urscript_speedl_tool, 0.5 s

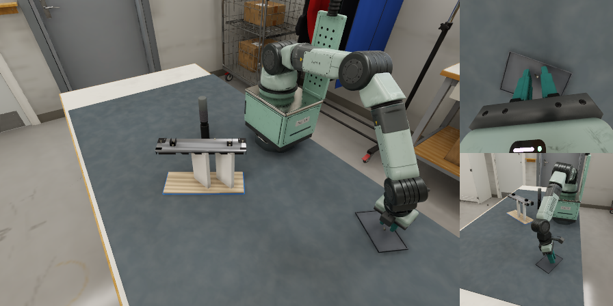R 511 686 464, 30 93 19, 58 -2 -82, 22. Camera 1482, 0 65 76, 100 0 0

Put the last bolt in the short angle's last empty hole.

speedl(in_tool([-0.002, 0.000, -0.003, 0.12, -0.08, -1.06]), a=5)
rq_move(195)
